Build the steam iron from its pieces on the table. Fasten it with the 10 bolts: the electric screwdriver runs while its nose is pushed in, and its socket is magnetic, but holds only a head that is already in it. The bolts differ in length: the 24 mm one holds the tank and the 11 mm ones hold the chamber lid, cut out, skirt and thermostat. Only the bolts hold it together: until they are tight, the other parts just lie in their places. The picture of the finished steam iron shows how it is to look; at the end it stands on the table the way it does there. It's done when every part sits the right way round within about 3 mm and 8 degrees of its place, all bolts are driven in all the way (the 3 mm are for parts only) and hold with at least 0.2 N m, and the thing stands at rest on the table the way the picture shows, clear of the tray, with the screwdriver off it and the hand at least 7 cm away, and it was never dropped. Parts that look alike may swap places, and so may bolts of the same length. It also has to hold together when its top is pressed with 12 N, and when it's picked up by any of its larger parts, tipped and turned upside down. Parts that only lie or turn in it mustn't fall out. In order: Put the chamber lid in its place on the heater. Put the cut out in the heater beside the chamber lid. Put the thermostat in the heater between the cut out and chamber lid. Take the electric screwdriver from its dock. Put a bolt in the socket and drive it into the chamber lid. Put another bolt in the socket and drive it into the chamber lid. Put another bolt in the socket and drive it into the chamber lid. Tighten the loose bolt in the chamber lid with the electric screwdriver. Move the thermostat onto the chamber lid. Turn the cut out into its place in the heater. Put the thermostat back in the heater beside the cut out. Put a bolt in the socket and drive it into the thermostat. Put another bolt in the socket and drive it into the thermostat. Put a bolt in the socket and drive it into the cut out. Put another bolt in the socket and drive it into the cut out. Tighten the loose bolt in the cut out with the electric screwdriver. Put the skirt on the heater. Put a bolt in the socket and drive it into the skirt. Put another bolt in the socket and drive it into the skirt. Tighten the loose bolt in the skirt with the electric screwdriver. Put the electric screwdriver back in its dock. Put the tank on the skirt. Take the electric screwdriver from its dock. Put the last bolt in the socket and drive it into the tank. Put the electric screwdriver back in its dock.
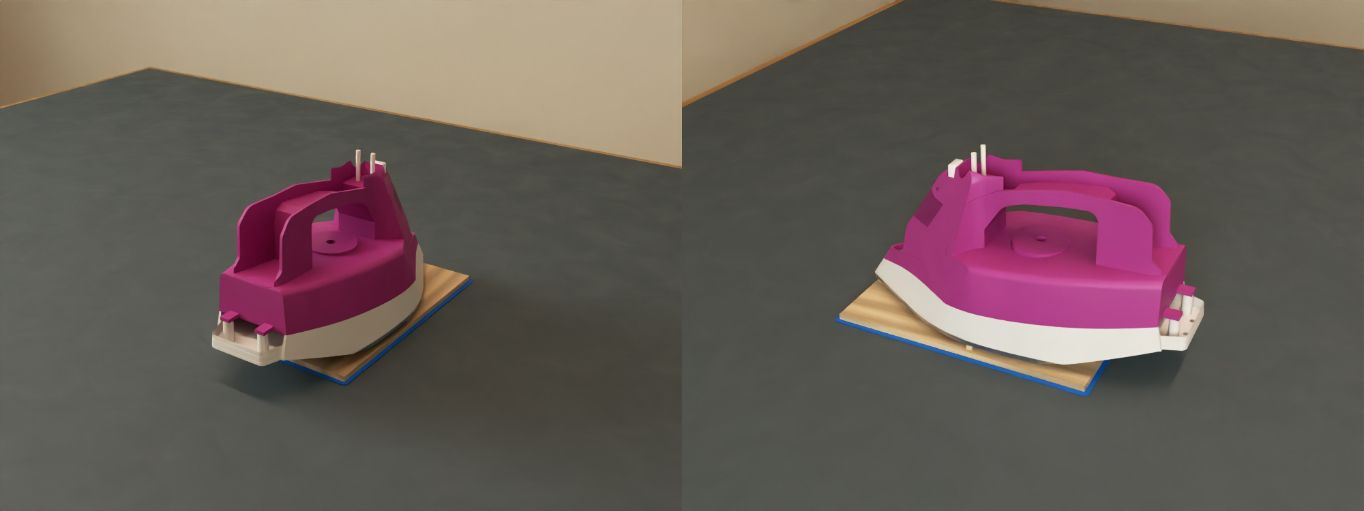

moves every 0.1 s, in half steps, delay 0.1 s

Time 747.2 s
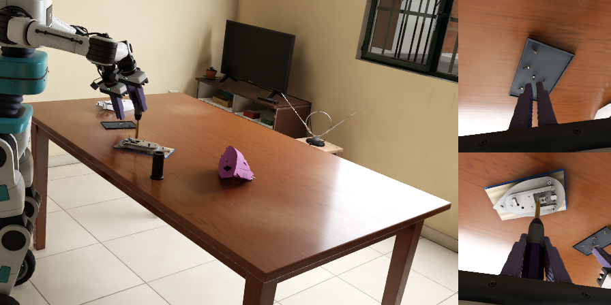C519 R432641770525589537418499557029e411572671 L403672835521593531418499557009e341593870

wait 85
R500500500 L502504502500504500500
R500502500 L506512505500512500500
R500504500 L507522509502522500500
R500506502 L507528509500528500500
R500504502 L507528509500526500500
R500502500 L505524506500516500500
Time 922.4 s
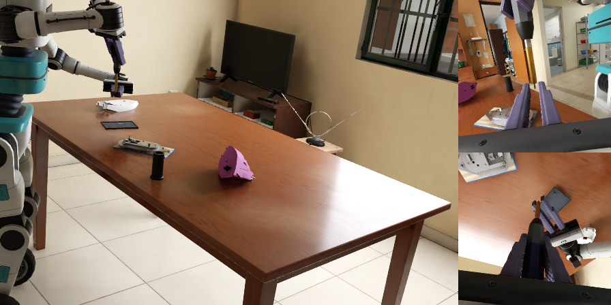C519 R402605807525589538418499557029e408550710 L400639803510500401401500490017e321619859

hold
hold
hold
hold
hold
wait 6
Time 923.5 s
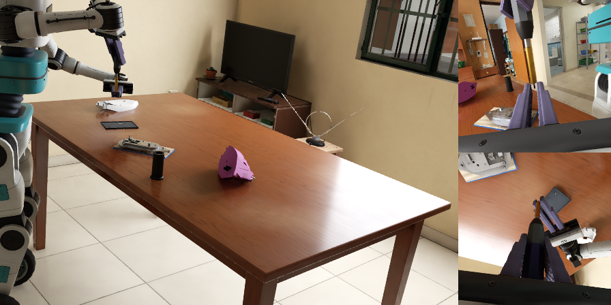C519 R402605807525589538418499557029e408550710 L400640803511500401401500489011e321619859

hold
hold
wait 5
R500494500 L500502504
R500488500 L499504510
R500480500 L500506522502500500500
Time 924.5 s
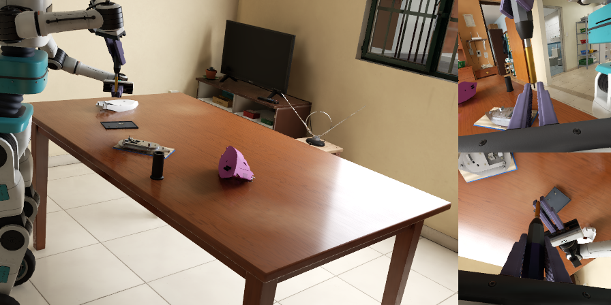C519 R402604807525589538418499557029e408550710 L400640803511500401401500489011e321619859

R500480498 L501508532508498503500
R505492490502498502500 L509510537518496504500
R508508483505498508500 L519512540528494506500
R513528469509496515500 L532514545541492510500
R518544455510494519500 L542516548553490513500
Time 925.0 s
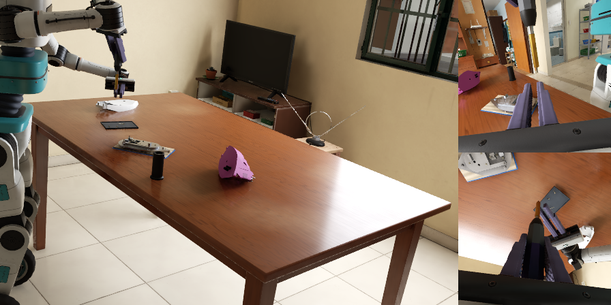C519 R403602805522589540417496556029e409550707 L402642812513513402401499487011e322614862

R523558442510492521500 L546514548559486513500
R526564436510494519500 L546512546557486513500
R530566434507496513500 L544512548555486515500
R532564434 L544512550555488515500
R534564433495502494500 L540510548551488512500
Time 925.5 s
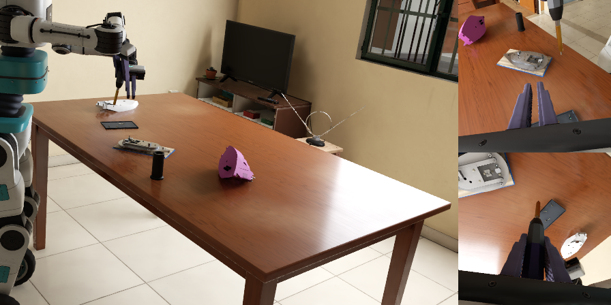C519 R410618790505587549417477550029e413567683 L414646825518561423403497474011e327602871

R536566433489506483500 L535508541543490510500
R534562437486508479500 L523504530532492507500
R531556446486508479500 L513502517520496504500
R521548464489506483500 L503500508
R512538479493502489500
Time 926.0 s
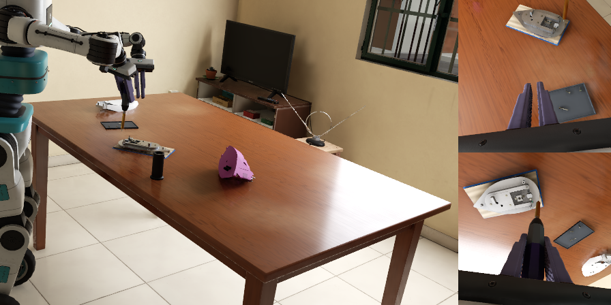C519 R419636773520589541417493556029e411572671 L422648835517585451406499466011e335596871

R505524490
R502512496
hold
hold
L500500500
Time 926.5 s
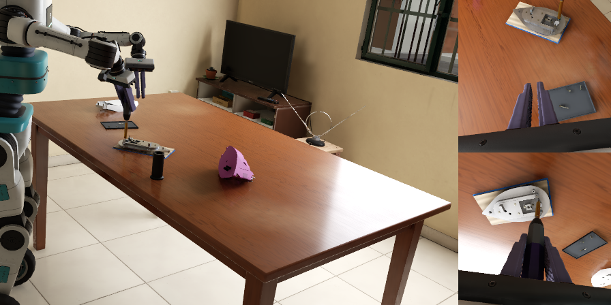C519 R421642770525589538417499556029e411574670 L422648836517586451406500466011e335596871

hold
hold
hold
hold
hold
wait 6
